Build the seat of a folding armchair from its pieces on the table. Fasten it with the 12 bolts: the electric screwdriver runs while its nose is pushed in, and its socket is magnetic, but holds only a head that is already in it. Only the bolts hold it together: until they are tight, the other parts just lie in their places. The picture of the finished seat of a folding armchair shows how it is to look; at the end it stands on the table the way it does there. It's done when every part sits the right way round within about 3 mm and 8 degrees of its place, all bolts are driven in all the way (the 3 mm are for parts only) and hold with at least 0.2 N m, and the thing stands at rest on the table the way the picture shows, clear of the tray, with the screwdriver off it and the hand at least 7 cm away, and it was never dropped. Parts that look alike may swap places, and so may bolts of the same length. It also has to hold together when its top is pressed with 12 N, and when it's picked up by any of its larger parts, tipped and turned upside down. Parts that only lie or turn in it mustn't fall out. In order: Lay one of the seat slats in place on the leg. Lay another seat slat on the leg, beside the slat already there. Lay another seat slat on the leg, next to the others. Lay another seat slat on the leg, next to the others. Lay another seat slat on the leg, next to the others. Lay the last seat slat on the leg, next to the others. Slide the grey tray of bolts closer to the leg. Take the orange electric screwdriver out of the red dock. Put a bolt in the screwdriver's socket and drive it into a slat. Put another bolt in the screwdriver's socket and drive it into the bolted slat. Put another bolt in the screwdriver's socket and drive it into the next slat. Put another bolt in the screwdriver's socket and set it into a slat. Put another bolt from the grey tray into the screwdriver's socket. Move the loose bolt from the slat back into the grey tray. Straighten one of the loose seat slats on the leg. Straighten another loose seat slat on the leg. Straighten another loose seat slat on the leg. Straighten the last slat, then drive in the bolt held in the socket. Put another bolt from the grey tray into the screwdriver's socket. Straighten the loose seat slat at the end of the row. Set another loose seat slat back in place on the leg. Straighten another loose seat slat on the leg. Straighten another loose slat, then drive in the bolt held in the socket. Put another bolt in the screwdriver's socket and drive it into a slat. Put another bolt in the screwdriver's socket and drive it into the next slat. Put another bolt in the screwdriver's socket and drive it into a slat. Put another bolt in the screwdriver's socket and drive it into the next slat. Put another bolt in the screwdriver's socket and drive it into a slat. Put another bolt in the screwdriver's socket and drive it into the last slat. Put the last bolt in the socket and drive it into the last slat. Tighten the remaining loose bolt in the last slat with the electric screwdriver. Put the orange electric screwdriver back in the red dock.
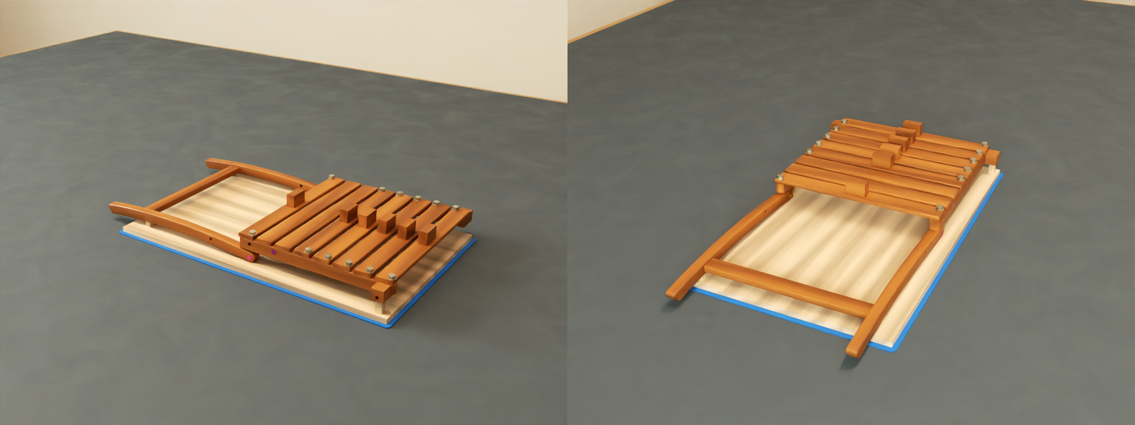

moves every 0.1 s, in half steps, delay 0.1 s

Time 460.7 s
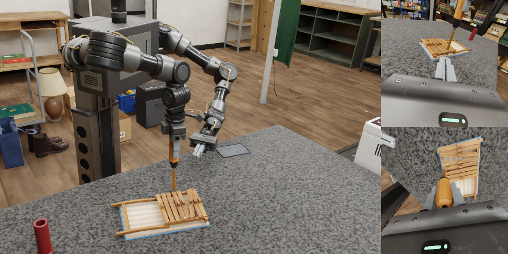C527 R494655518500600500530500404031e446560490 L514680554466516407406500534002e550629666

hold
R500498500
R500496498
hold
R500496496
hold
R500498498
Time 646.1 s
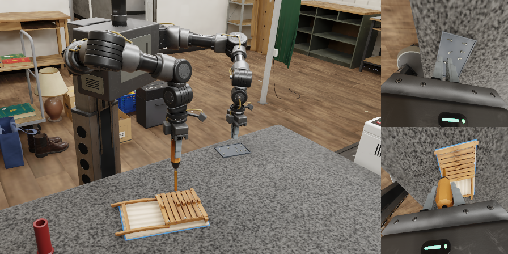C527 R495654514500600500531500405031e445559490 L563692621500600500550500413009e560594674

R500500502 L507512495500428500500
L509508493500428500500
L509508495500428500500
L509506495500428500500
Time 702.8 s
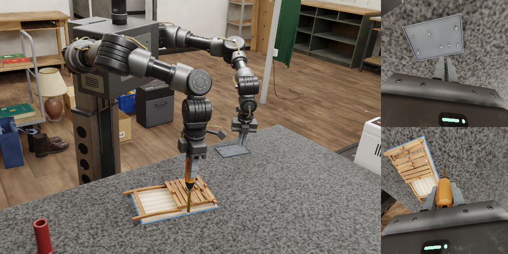C527 R508654485497600499531500405031e452563492 L569692605499600506600500510006e555595653

L519512510488444497500
L513516507492460497500
L508522505496478500500
L504526502
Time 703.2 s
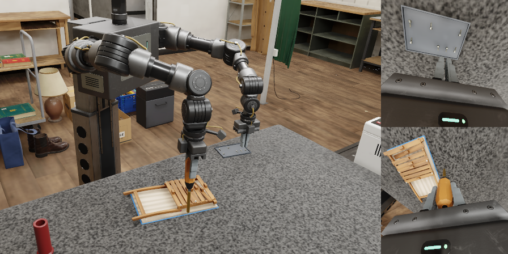C527 R508654485497600499531500405031e452563492 L573695607499600500592500539006e557600659

L500520500
hold
L500500500
hold
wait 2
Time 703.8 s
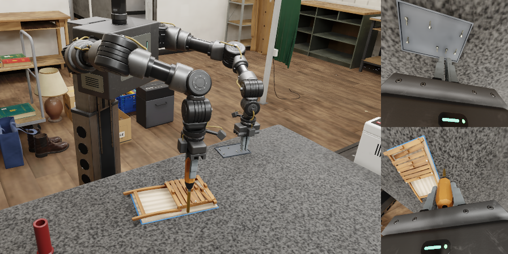C527 R508654485497600499531500405031e452563492 L573698607499600500592501539006e556601659

hold
hold
hold
hold
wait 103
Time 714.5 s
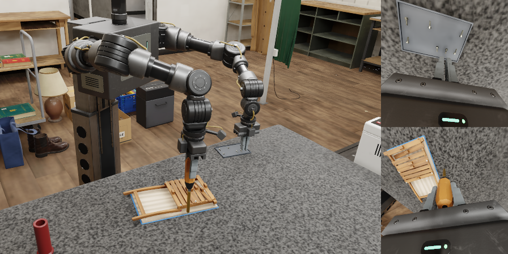C527 R508654485497600499531500405031e452563492 L573698607499600500592501539006e556601659

hold
hold
hold
hold
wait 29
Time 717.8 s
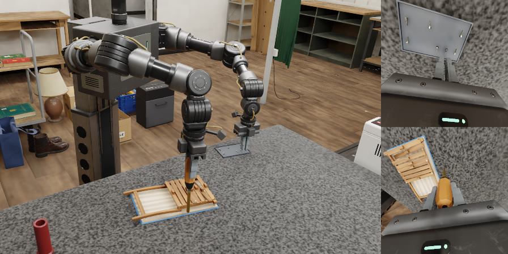C527 R508654485497600499531500405031e452563492 L573698607499600500592501539006e556601659

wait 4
R500488500 L496492496500502500500
R500478502 L493484489500504500528
R499458506 L486472478500514498500
R497444514 L481464470500524498500
R492444535 L476468461500542500500
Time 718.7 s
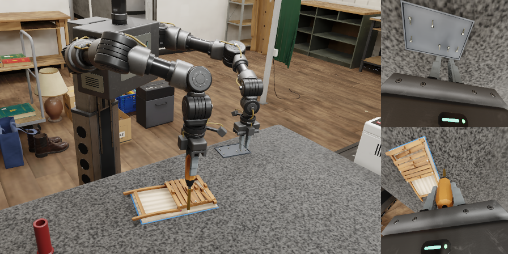C527 R508649486497600499531500405031e451559493 L571694604500600500594500533032e556598656

R486454561 L474478457500558500500
R482466579 L474486457500568500500
R483470587 L474490457500572500500e484476456
R483468589e497466514 L476490457500572500500
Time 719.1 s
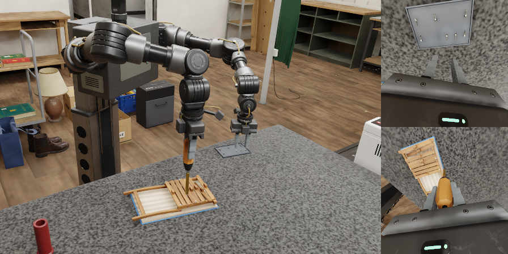C527 R505640498497600498531499405031e448554494 L566690596500600500600500493034e554594648

R483466589e500452522 L476490457500572500500
R483464589 L478488460500570500500
R481470585 L479494466500564500500
R485476567 L485492472500548500500
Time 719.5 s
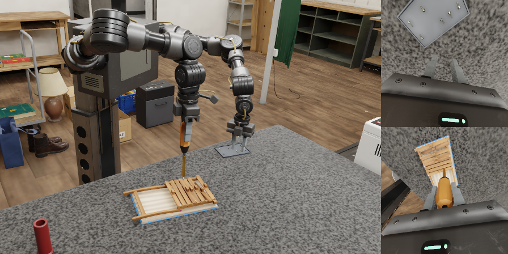C527 R502635513497600498531499405031e448547497 L562689588500600500588500452034e551590641

R489484545 L490496481500532500500
R496492524 L495498489498516500500
R499496510
hold
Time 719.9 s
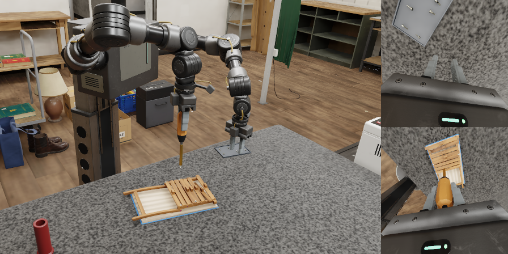C527 R500632523497600499531500405031e449544499 L560688584500600500572500431034e548589637

hold
hold
hold
B500500498
R492498495 L497500494500502500500 B500500489
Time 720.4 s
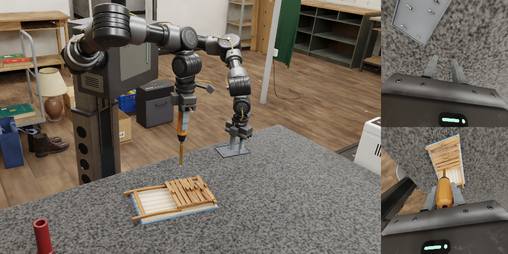C527 R500632523497600499531500405031e449544499 L560688584500600500572500431034e549589637

R479498486500504500500 L490500475500506500500 B500500474
R459498472500510500500 L479498452502510500500 B500500459
R443498464500514500500e446498474 L468498436502512500500 B500500446
R439498468500514498500 L462498438500512498500 B500500437
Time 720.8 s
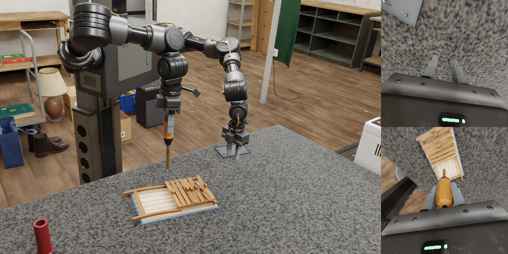C527 R484632514497600499518500402031e435545495 L552688565499600500562500422034e545589623

R448496479500510500500 L467498452500510498500 B500500433
R465496492500506500500 L477496470500508500500 B500500431
R484496500500504502500 L489498487 B500500435
R502498502 L500500502 B500500442
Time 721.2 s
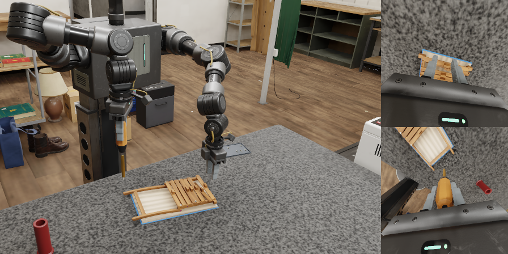C527 R444632499497600500488500401031e388545494 L524688529500600501536501407034e527591584

R520498504500496500500 L515500514498496500500 B500500452
R535496508500492500500 L530500525498492500500 B500500465
R551496509498490500500 L543500536500490500500 B500500480
R563496512498488502500 L552500545500488500500
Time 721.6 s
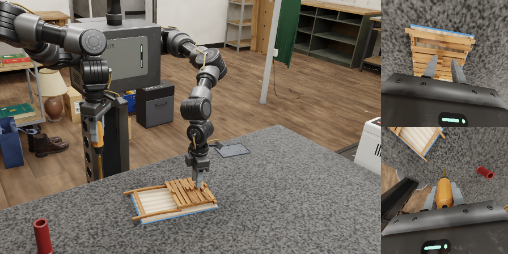C527 R434632498497600500481500402031e378545498 L516688521500600500530500404034e527591576

R565498511500488500500e561490508 L554500546500488502500
R551498509500490500500 L543500536500490502500
R528496505 L522498522500494500500
R508498503 L505498509
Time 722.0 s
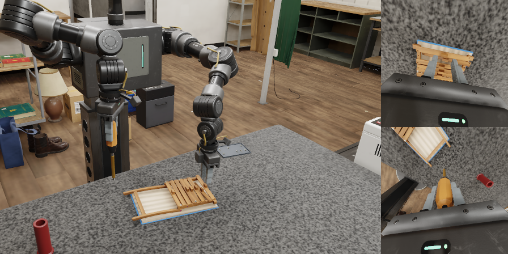C527 R445632500496600500487499401031e388544499 L525688529499600500536500407034e537590582

R498498500500498498500
hold
L500500502
hold
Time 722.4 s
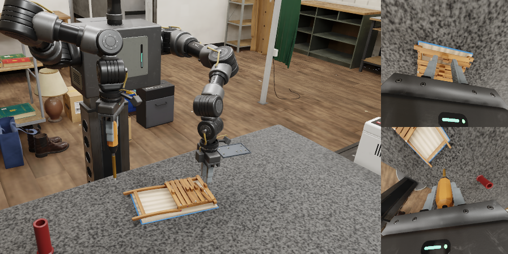C527 R445632500497600500488500401031e388544499 L525688529500600500536500407034e537590582

hold
hold
hold
hold
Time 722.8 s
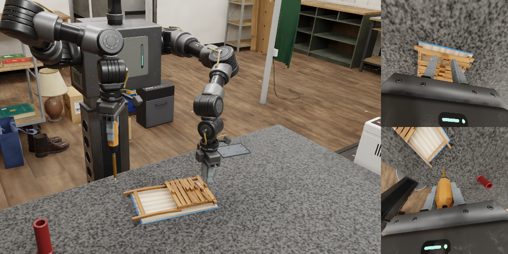C527 R445632500497600500488500401031e388544499 L525688529500600500536500407034e537590582

hold
hold
hold
hold
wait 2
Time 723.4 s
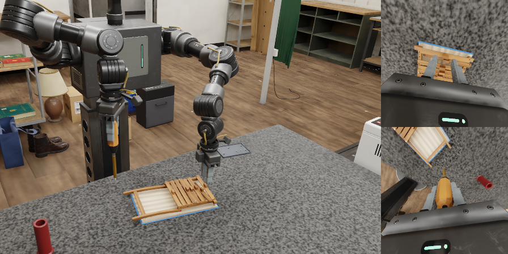C527 R445632500497600500488500401031e388544499 L525688529500600500536500407034e537590582

hold
hold
hold
hold
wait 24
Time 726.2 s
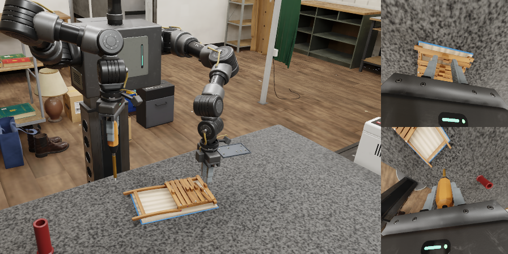C527 R445632500497600500488500401031e388544499 L525688529500600500536500407034e537590582

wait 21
L500502500
L498512498
L496522498
L496528496
L498528498
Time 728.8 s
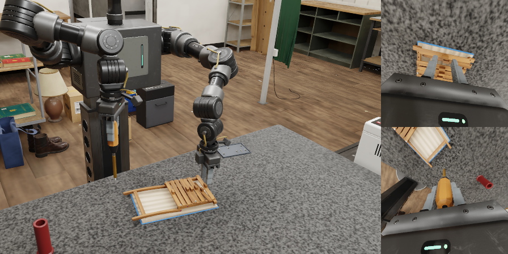C527 R445632500497600500488499401031e388544499 L524691528500600500536500407034e536592581

L500524498
L500518500
L500512500
hold
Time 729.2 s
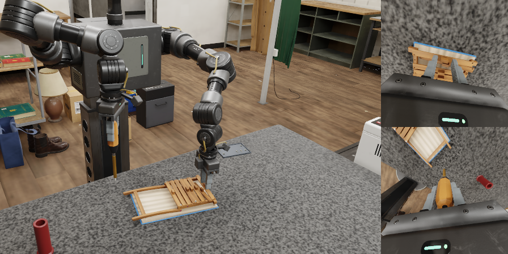C527 R445632500497600500488500401031e388544499 L524695528500600500536500407034e535595580

hold
L500498502500500500466
hold
hold
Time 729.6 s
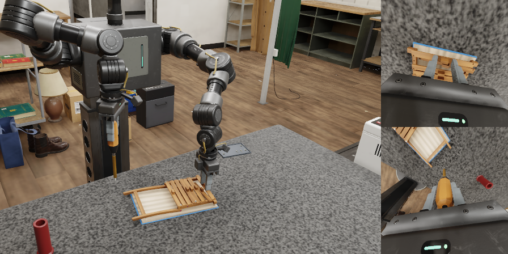C527 R445632500497600500488500401031e388544499 L524696528500600500536500407031e534596580

hold
hold
hold
hold
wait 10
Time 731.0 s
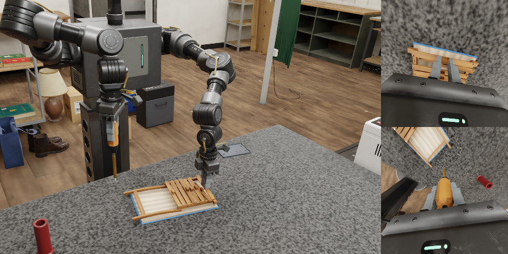C527 R445632500497600500488500401031e388544499 L524695528500600500536500407017e535596580

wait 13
L502498502
L504500502
L504502500
hold
hold
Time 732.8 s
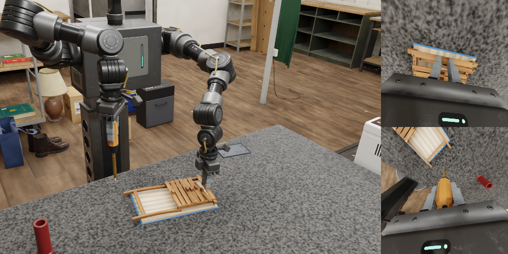C527 R445632500497600500488499401031e388544499 L525695528500600500536500407017e535596581

hold
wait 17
L500502502500502500515
hold
hold
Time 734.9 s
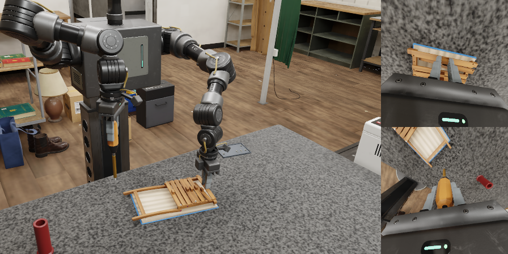C527 R445632500497600500488499401031e388544499 L525696528500600500536500407017e535596581

hold
hold
hold
L498496500
L498486500
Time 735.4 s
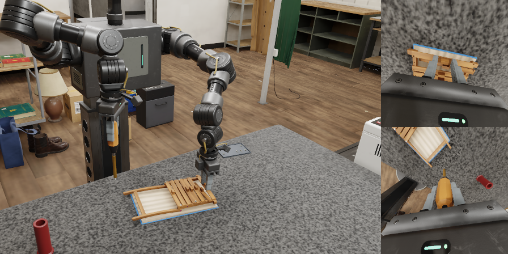C527 R445632500497600500488500401031e388544499 L525696528500600500535500406032e535596581

L498474500
L500466500
L500468500
L500480500
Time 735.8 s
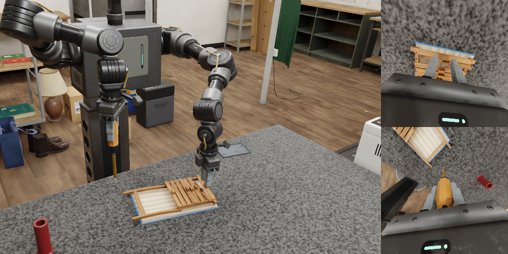C527 R445632500497600500488500401031e388544499 L525691528500600500535500406032e536593581

hold
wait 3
L500498502
hold
hold
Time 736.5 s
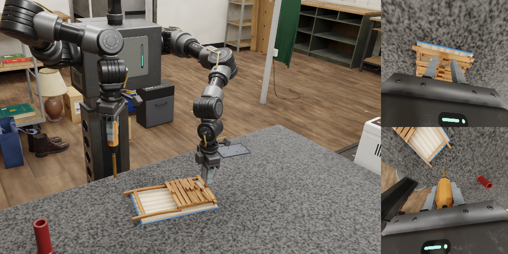C527 R445632500497600500488500401031e388544499 L525689528500600500535500406032e536591581

hold
hold
hold
hold
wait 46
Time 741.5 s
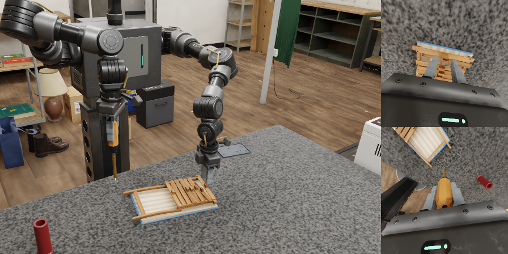C527 R445632500497600500488500401031e388544499 L525689528500600500535500406032e536591581

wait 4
L498500500498498500500
L496502498496498500500
L492504495492498497500
L489506493488500495500
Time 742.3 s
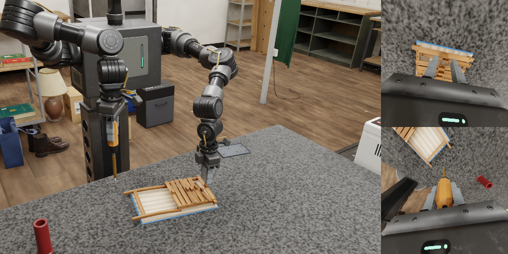C527 R445632500497600500488500401031e388544499 L524689528500600499536499407032e537591582

L487506491484498494500
L485506492484498494500
L485506492486498497500
L488504495490498497500
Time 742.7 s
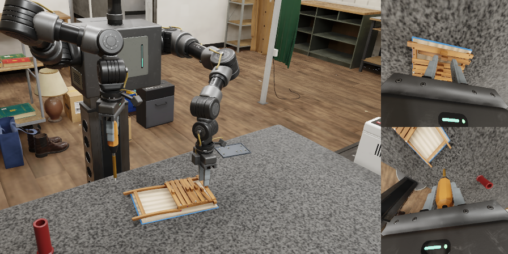C527 R445632500497600500488500401031e388544499 L522691526504599490537489408032e539592583

L494504497
L496506498
L498510500
L500512500
